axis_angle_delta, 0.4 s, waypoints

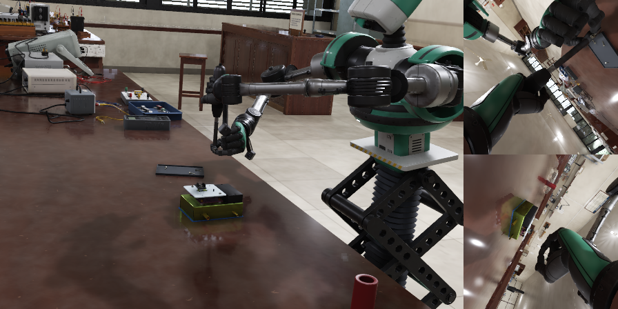R 554 -80 120, 96 17 -23, -17 99 2, 0, tips 17 40 106, 19 53 108, 7 45 64, -10 42 57, -21 41 52. L 585 -133 275, 50 -86 -10, 86 49 13, 0, tips 35 -64 103, 20 -40 66, 5 -38 66, -10 -34 61, -22 -33 58. Base. Camera 1105 1400 540, -37 -89 -26, -93 36 8

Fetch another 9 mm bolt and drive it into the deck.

right position: 0.0 0.1 0.6; rotation: 0.01 0.01 1.00 3.6; gripper: 0.0; thumb: 0.1 0.4 -0.2; index: 0.1 -0.4 -0.2; middle: 0.0 0.0 0.0; ring: 0.0 0.0 0.0; little: 0.0 -0.1 0.2
left position: 0.0 0.1 0.1; rotation: 0.17 0.42 0.89 1.0; thumb: 0.0 0.0 -0.1; index: 0.1 -0.6 -0.8; middle: 0.0 -0.7 -0.7; ring: -0.1 -0.7 -0.7; little: 0.0 -0.7 -0.9
base: 0.0 0.0 0.0
